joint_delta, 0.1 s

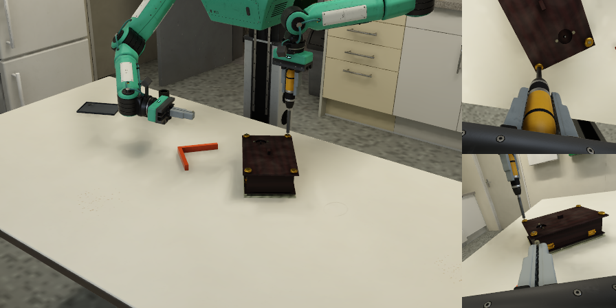R joints 46 11 -68 63 -44 62 -99, 544 145 138, -35 93 -9, 94 35 0, 2. L joints 75 88 -86 132 82 -82 45, 383 407 236, 0 0 -100, 0 -100 0, 30. Torso joints 710. Base. Camera 1821 1258 860, -71 -53 -45, -60 80 1

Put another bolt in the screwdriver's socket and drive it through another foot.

R501500499500499499502498 L495501496500491510501490 B500500500
